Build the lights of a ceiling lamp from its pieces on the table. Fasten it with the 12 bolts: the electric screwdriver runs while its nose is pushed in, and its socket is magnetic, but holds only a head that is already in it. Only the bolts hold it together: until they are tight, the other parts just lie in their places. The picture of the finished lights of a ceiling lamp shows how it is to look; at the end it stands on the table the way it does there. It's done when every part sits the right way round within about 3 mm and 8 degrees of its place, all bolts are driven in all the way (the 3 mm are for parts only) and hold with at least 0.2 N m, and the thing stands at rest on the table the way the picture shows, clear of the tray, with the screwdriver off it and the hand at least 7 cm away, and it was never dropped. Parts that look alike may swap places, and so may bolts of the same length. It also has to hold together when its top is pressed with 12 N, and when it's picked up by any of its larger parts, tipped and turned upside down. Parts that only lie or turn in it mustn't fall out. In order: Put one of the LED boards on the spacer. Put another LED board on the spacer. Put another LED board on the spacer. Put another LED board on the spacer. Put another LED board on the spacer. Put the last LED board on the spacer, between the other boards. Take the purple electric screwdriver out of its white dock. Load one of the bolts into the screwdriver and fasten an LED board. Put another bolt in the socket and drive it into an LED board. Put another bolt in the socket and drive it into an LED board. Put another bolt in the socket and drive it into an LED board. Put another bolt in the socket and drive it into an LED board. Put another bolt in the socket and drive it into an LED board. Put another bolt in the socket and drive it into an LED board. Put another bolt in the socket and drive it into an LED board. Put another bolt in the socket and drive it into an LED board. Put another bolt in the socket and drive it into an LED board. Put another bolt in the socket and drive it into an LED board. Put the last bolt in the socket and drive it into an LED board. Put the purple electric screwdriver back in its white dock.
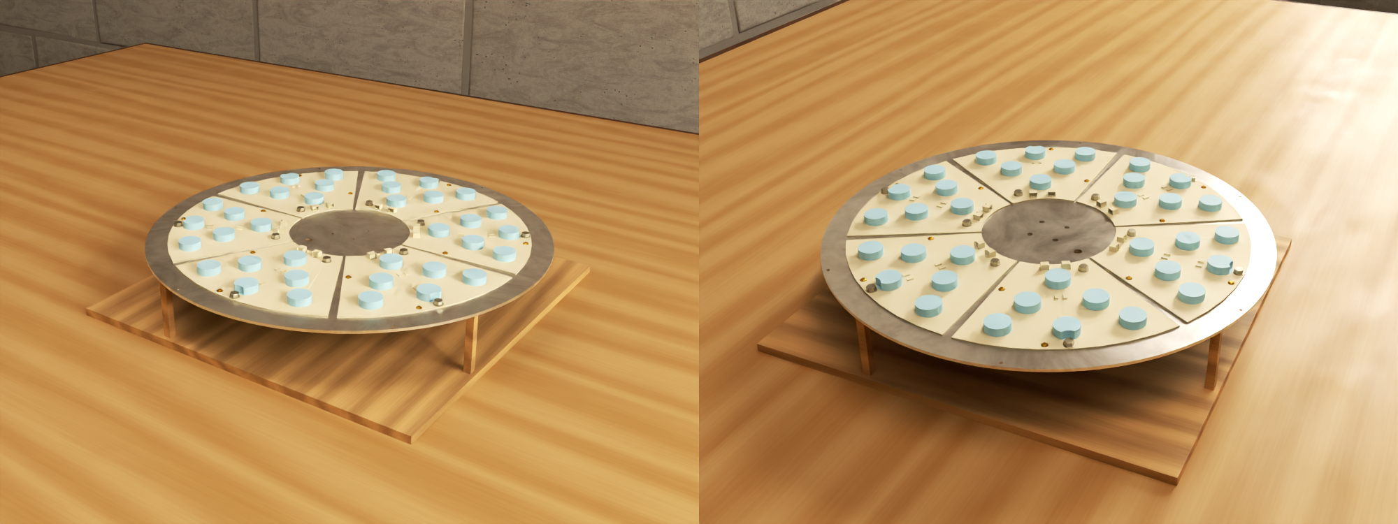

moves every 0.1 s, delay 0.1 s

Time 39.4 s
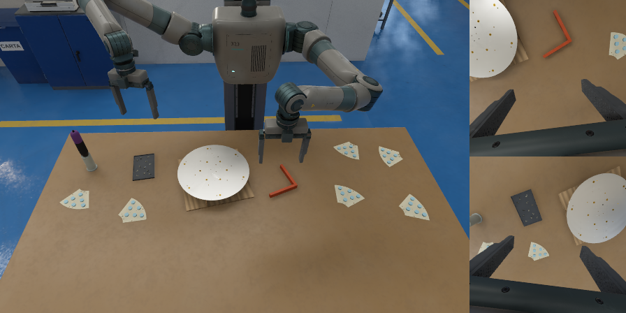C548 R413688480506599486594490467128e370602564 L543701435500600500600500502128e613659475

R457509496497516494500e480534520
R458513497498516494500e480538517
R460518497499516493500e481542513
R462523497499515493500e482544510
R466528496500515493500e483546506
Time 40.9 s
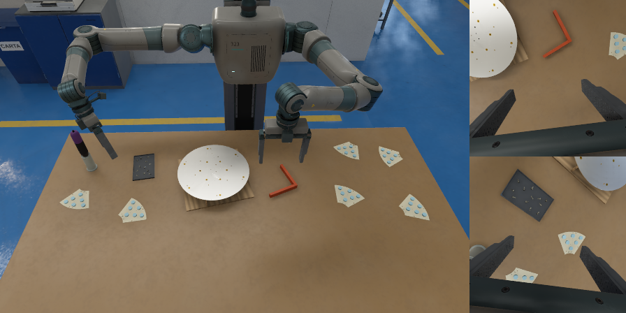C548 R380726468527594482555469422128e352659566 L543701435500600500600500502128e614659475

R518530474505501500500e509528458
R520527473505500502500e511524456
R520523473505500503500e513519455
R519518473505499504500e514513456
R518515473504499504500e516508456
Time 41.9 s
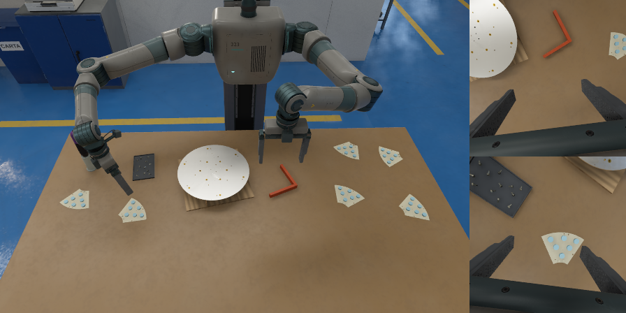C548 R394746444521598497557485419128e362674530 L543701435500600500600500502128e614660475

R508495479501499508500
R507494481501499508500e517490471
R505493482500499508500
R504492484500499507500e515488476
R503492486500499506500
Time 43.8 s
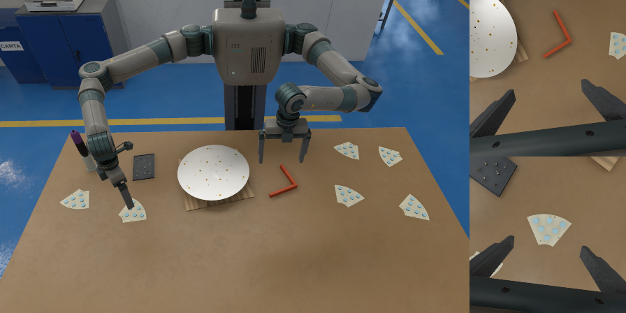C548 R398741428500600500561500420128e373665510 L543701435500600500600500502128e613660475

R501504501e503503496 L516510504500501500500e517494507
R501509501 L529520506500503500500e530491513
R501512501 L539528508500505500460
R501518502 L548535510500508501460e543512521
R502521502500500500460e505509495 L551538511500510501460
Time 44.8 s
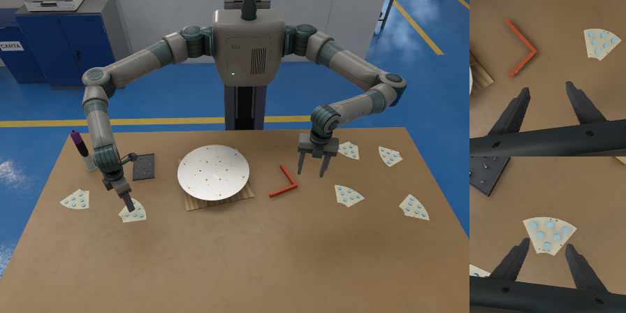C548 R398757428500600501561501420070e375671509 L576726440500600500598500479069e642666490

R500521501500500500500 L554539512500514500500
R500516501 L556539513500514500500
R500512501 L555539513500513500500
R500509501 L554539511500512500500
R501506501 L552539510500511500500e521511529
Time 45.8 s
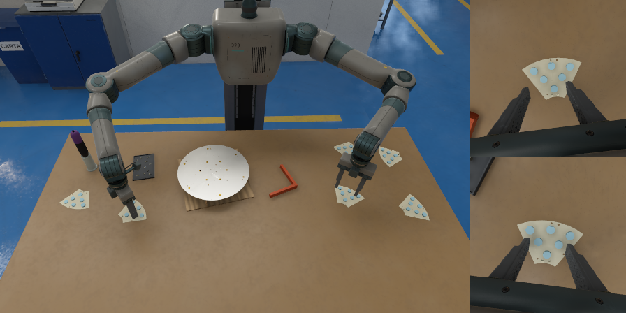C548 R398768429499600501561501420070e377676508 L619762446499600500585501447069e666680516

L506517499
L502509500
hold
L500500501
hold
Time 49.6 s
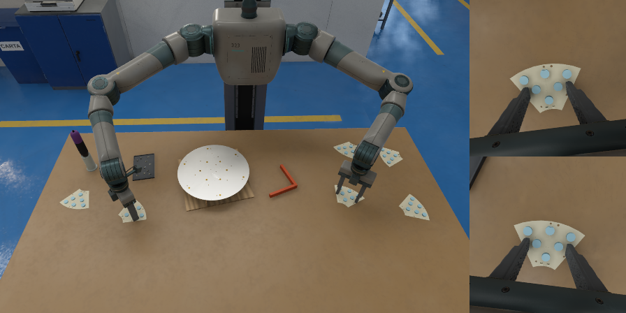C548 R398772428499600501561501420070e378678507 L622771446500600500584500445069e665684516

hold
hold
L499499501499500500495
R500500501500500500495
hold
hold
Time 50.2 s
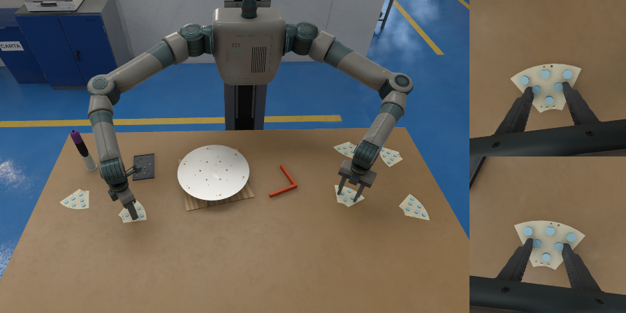C548 R398772428500600500561500420057e378678507 L622771446500600500584500445057e665684516

hold
hold
hold
L500500500500500500500
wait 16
L500498501
L500491501
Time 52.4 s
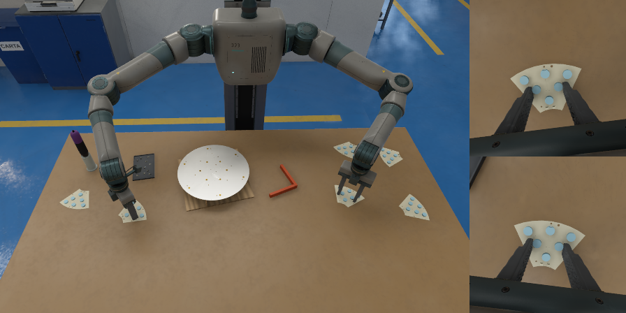C548 R398772428500600500561500420057e378678507 L622771446500600500584500445057e665684516

L498483502
L490475504
L479471508500501500500e499488494
L463472513501502500500
L451476516501502500500
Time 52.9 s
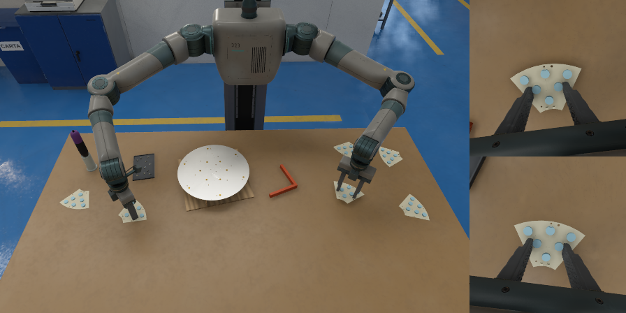C548 R398772428500600500561500420057e378678507 L618764447500600499584500445057e666682516

L443483519501502501500
L440490521500503501500
L439494522500503501500
L437495521501504501500e475505472
L437493521501504500500
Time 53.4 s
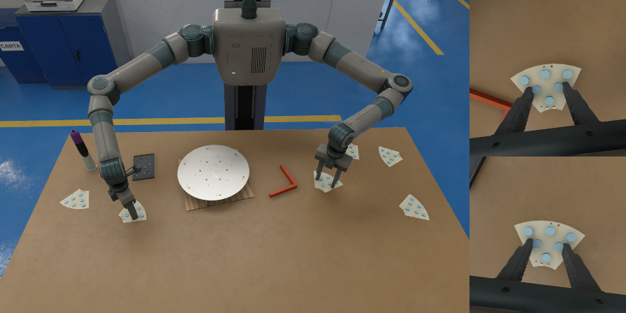C548 R398772428500600500561500420057e377678507 L595757455500600499581500442057e660682509

L437491521501504500500
L437491521500504500500
L438492519500504501500
L438494518500504501500
L440495518501504501500e456505468
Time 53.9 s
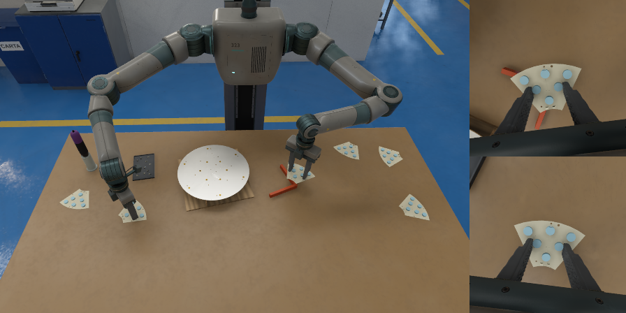C548 R398772428500600500561500420057e378678507 L567754464500600500578500437057e646684495

L439495519500504501500
L439494521500504501500
L438493522500503501500
L438492523500503501500
L438491523500503500500
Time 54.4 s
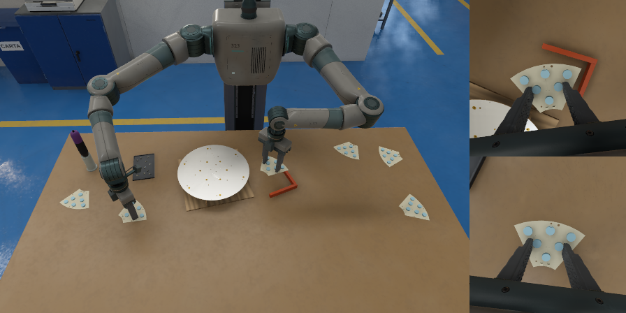C548 R398772428500600501561500420057e377678507 L540752473499600500574501433057e624686482

L440490523500504500500
L440491522
L442494521500503501500
L444500520e443503491
L449507519500502501500
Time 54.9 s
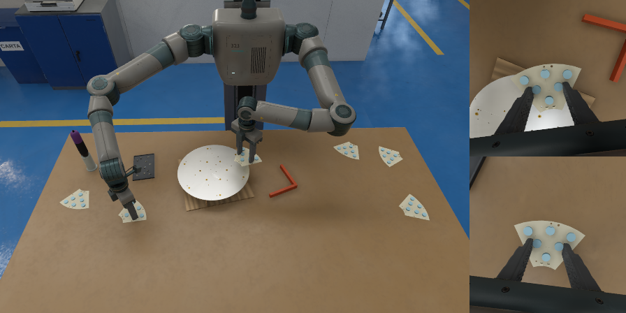C548 R398772428500600501561500420057e377678507 L513748483499600500571501429057e597688474

L462514515500502501500
L476519510
L489518504
L496514501
L499508500
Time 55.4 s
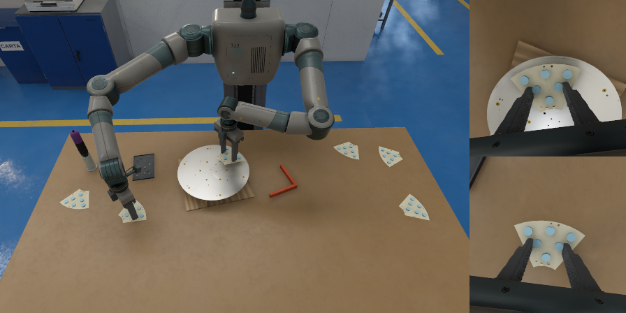C548 R398772428500600501561500420057e378678507 L497754489499600501569501428057e581692473

hold
hold
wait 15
L501500500
L501501500
L501502500
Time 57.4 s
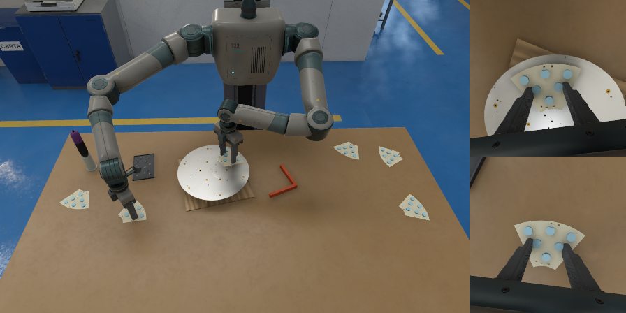C548 R398772428500600501561500420057e378678507 L496757488498600501569501428057e581693474

L502501500
L502501500
L502501501
L501502501
L501503500
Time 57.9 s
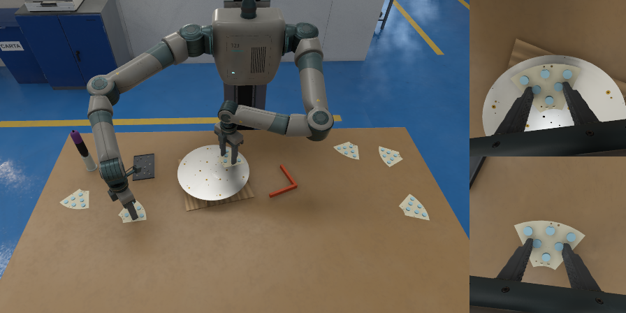C548 R398772428500600501561500420057e378678507 L497758488498600501569502428057e581694474

hold
L501503500
hold
hold
hold
hold
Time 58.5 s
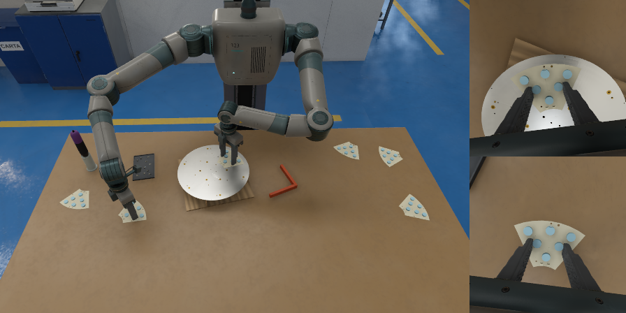C548 R398772428500600501561500420057e378678507 L497758488498600500569501428057e581694474

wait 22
L502501501500500500514
L502501501500500500513
hold
hold
hold
R500496501 L503494500
R500492501 L505487499
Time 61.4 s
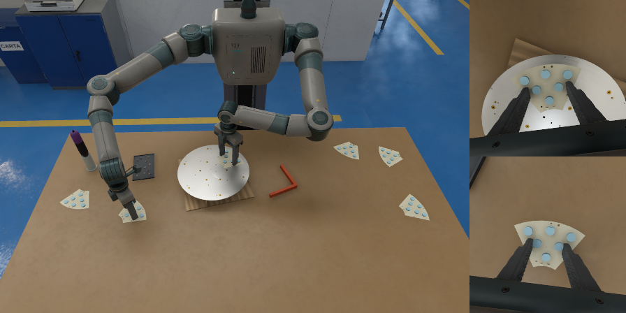C548 R398772428500600500561500420057e378678507 L497758488498600500569501427070e581694474

R501483502500499501500 L513481495
R503476503500498500500 L524479492500501500500
R505472505500496500500 L540483489500503500500
R508472507500495500500 L552488486500503500500
R512473511500494500500 L561494486500504500500
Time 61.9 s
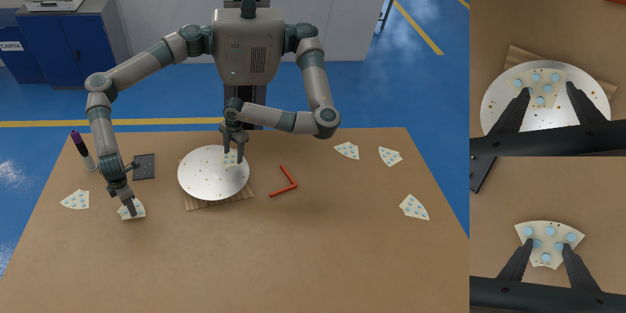C548 R398765428500600500562501422057e376675508 L504752485498600500568501427070e589690473

R517475516500493500500 L564499486500504500500
R522478521500491500500 L564502486500504500500
R525483525501489500500 L563503485500504499500
R528486527501488500500e495492505 L563503484500505499500e558490523
R531488527501488500500 L564502483500505499500
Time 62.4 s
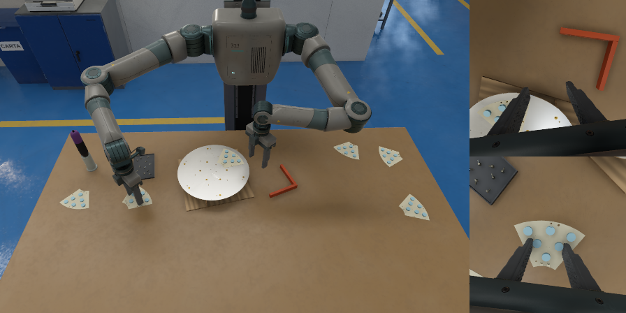C548 R406755435499600500571501430057e372671512 L531751478498600500563501423070e617687479

R531490528501487500500 L564503483500506500500
R530493528501487499500 L565504483500506499500
R531495529500486499500 L564503483500506499500
R532497529500486499500 L563501483500505499500
R533497530500485500500 L563501482500505500500
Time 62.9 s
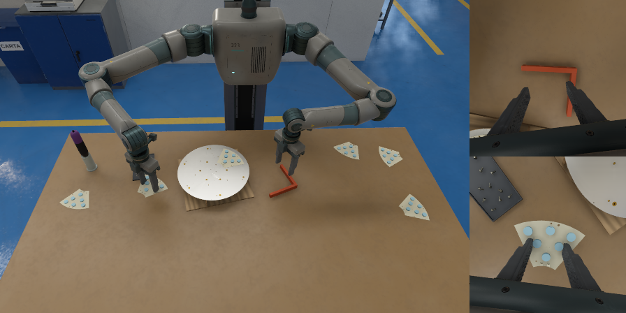C548 R419751447499600500584501446057e370669515 L559753469499600501556501417070e641683492

R533496529501485500500 L564503482499506500500
R533496528501484500500 L564505482499506500500
R533496527501484500500e506498491 L564505482499506499500e529491530
R533497527501484500500 L564505482500506499500
R532497528500485499500 L565504482500506499500
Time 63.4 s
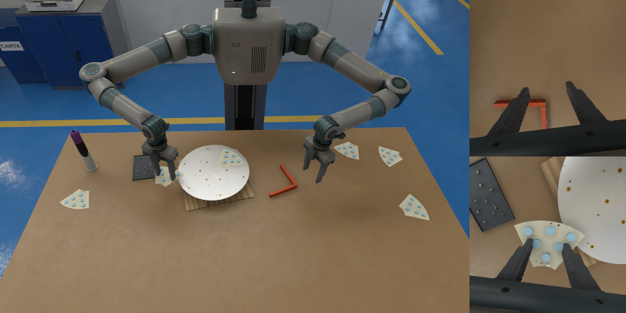C548 R434750459499600500594501467057e371669514 L587755460499600501549501413070e659679506

R531496529500485499500 L564503483499506500500
R531495529500485500500 L563502483499506500500
R531495529501485500500 L562501483499506499500
R532497529501486500500 L562501482499506499500
R531497527501486500500 L563501483499506499500e509494512
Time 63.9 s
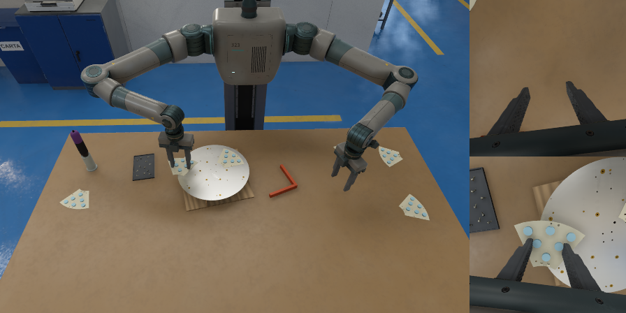C548 R448749471499600499599501490057e374669510 L615756452499600501540501408070e668677518

R530497526500487500500e516500482 L565502484499506499500
R529496527500488499500 L564503485500505499500e505497507
R529496528501488499500e518498481 L562503484499505499500
R529500529501489499500 L560505485499505499500
R529501528501490500500 L559502484499505499500
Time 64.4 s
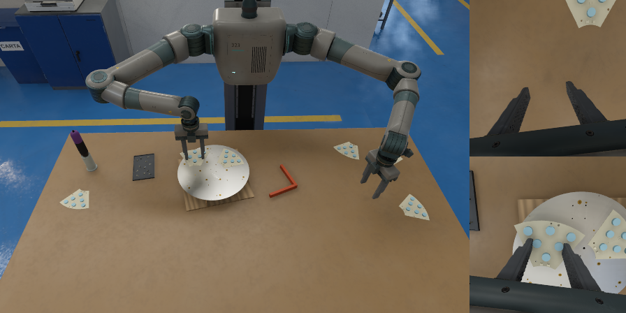C548 R462748483499600499600501510057e380671502 L643758443499600501532501405070e671675522

R526507526500492500500 L562503483500504499500
R522510522500493500500 L564503482499504499500
R516513516500495500500 L564505482499504499500
R511514512 L560509485499504499500
R506513507500498499500 L547513488
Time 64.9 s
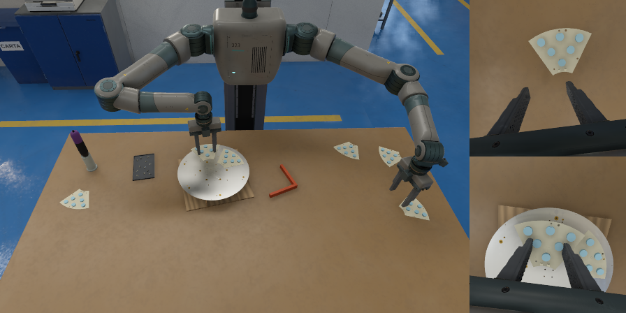C548 R473751492498600500598502522057e390674494 L671760435499600500525501403070e668676519

R503511503500499499500 L533516490
R501509502 L518516493499501498500
R500507501 L507513496
R500504501 L501509499
L499503501500500499500
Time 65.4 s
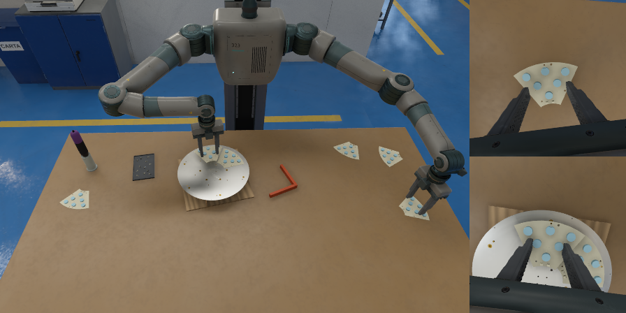C548 R475756494499600500597501523057e391678493 L686767430499600500522500402070e662681511

hold
hold
hold
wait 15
R499500501 L499500501
R499501501 L498503501
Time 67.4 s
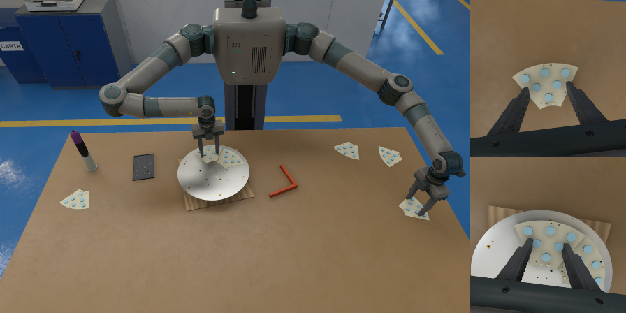C548 R476756494499600500597501523057e391678493 L686768430500600500522500402070e661681510

R499502502 L498506501
R498503502 L499506502
R499503502 L500506502
R499502501 L500504502
R500502501 L499502501
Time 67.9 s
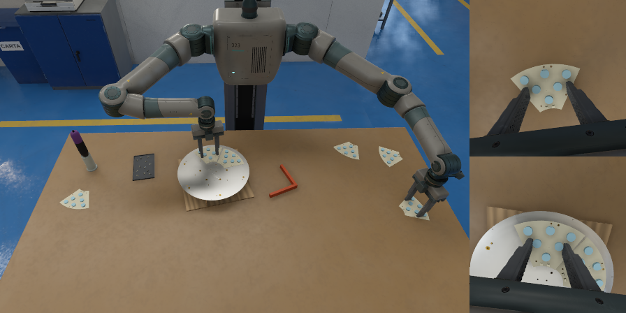C548 R475758494499600500597501523057e391679493 L686771430500600500522500403070e661683510

R500502501
R500502501 L499499501500500500482
R500502501
R500503500
hold
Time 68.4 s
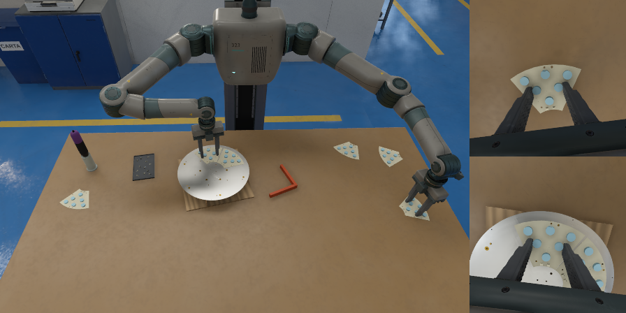C548 R475758494499600500597501524057e391679493 L686771430500600500522500403057e660683509

hold
hold
R500502501
hold
hold
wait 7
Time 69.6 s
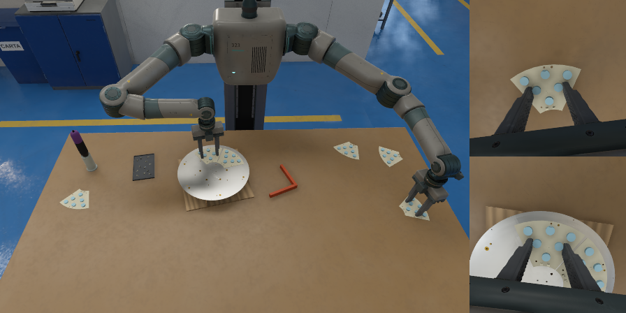C548 R475758494499600500597501524057e391680493 L686771430500600500522500403057e660683509

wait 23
R500501501500500500515
R500501501500500500513
hold
hold
R499499500 L498494501
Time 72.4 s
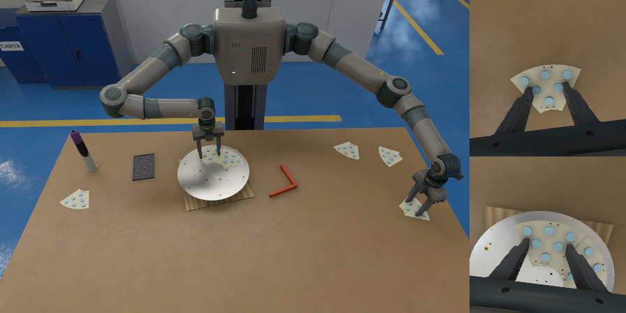C548 R476759494499600500597501524070e391680493 L686771430500600500522500403057e660683509

R499495500 L497486501
R498490500 L491477502
R496485500500501500500 L481471504500501500500e512483511
R490483500500502500500e491486504 L467471507500502500500
R484484498500502500500 L451475511500503500500
